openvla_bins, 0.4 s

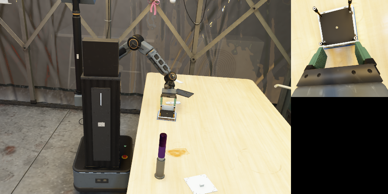R 152 48 1854, -11 97 -21, -99 -9 10, 79. Base. Camera 1613, 5 -91 -41

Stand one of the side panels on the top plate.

129 124 130 135 127 128 214 128 128 128
